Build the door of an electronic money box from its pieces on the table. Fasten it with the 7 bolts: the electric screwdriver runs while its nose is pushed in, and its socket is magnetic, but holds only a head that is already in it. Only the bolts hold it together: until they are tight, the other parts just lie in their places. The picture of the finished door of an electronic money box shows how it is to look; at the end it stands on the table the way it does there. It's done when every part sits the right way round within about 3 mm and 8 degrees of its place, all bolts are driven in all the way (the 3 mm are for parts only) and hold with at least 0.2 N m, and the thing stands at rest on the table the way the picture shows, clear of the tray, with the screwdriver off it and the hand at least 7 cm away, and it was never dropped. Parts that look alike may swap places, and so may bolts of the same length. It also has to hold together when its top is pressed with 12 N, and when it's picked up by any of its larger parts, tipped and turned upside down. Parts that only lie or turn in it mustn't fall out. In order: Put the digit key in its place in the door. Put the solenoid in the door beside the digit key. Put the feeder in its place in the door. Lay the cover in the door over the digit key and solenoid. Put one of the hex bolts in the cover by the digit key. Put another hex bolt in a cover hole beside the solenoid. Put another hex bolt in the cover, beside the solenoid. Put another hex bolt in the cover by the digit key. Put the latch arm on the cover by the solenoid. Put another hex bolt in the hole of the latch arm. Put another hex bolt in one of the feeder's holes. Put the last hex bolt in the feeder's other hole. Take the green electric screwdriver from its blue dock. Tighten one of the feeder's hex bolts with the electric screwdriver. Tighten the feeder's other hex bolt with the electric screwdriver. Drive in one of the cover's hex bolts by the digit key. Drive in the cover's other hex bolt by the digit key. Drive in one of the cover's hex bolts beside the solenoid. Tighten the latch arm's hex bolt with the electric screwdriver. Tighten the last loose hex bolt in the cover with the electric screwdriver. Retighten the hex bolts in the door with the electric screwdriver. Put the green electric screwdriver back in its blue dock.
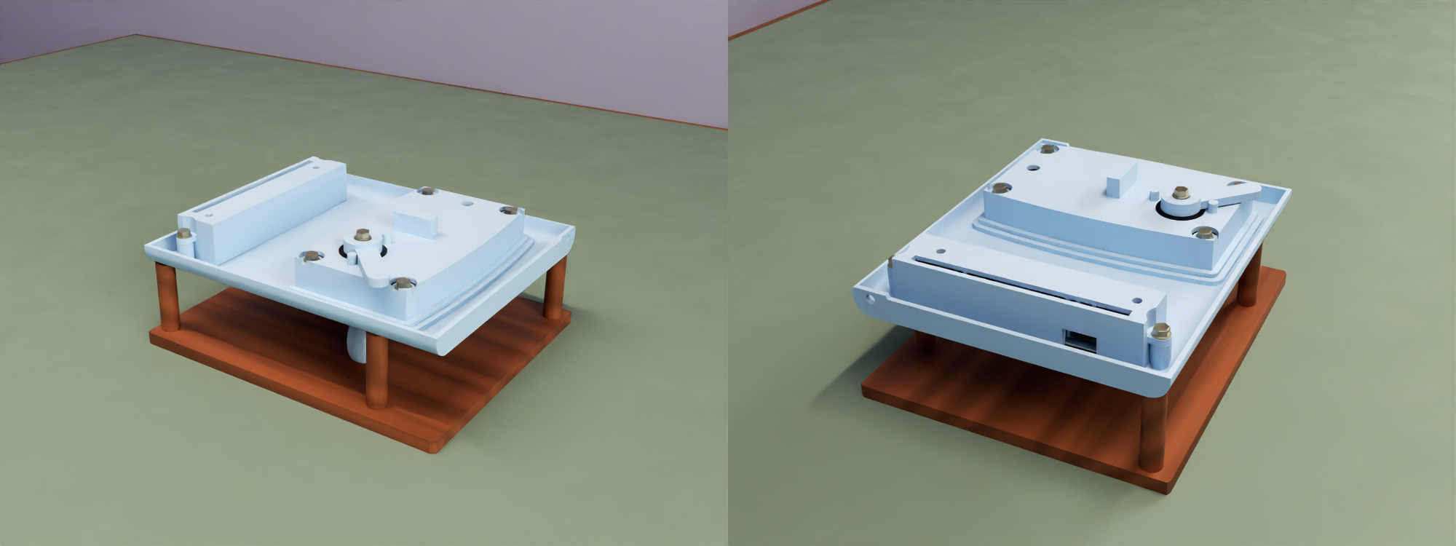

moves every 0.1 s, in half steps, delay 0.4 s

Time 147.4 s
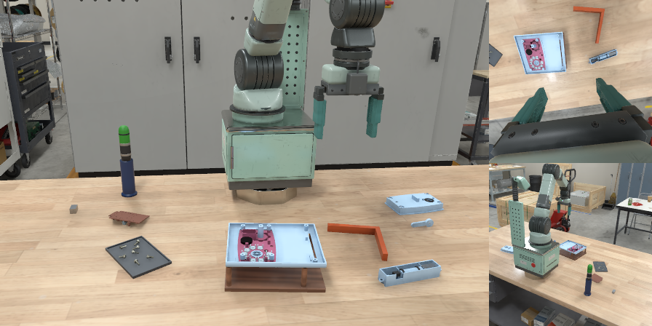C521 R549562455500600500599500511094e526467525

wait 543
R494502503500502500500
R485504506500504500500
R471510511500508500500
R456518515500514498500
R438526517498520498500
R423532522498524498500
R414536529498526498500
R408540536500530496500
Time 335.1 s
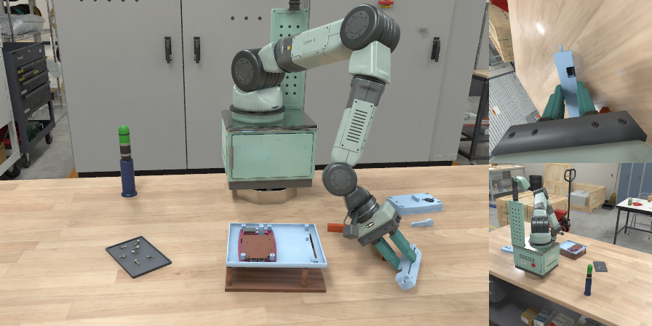C521 R590634457565569470437572529027e570517504

R500508504497490492500
R500508502
R500506498
hold
hold
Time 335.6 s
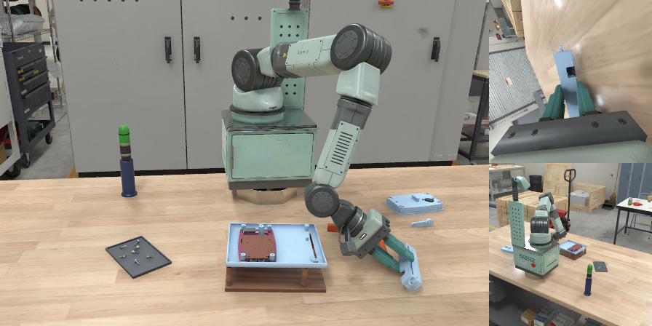C521 R590635458581555480446583513027e564527495

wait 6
R500502500
R500504500
R500506500
R500504500
R500500500
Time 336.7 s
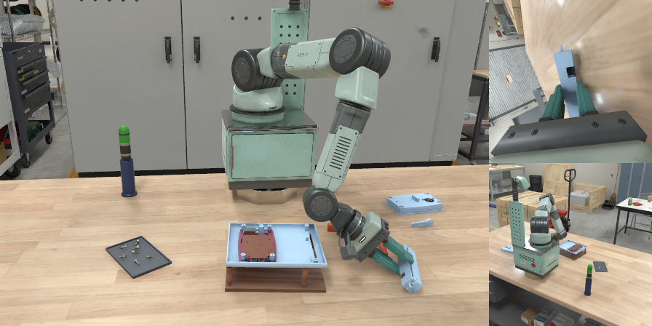C521 R590636458581555480447584513027e563529494

hold
hold
hold
hold
hold
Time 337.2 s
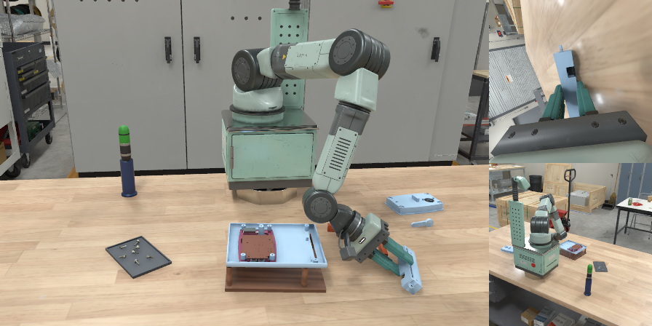C521 R590636458581555480447584512027e563529494

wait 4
R502500502500500500514
hold
R502498502500500500505
R502496498
R500500498502500500493
hold
R500498500500500500500
hold
hold
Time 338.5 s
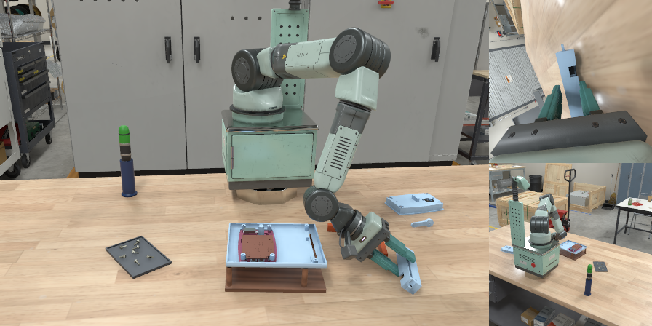C521 R591636458581555480447584512031e563529494

hold
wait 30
R500500502
R498500502
R496500502
R494498501
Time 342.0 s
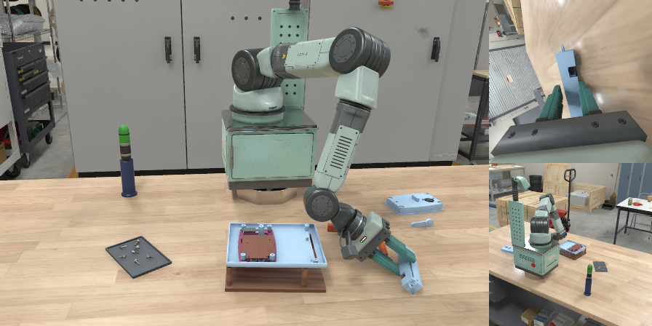C521 R591636458581555480447584513033e563528494

R492498501
R492498501
R490496503
R486490502
R486488502500496500500
